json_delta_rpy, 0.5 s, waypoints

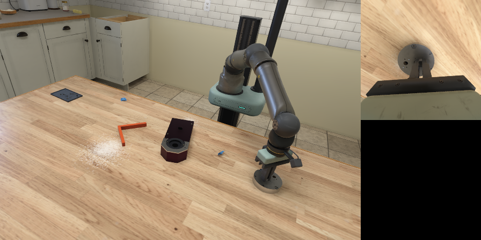R 653 332 35, 0 0 -100, 75 -66 0, 7. Base. Camera 1333 289 617, -77 -36 -53, -46 88 8

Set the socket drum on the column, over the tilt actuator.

{"arm": {"position": {"x": -1.1, "y": -0.6, "z": 13.1}, "rotation": {"roll": 0.0, "pitch": 0.1, "yaw": 0.0}, "grip": 0.00}, "base": {"forward": 0.0, "left": -0.1, "turn_left": 0.0}}
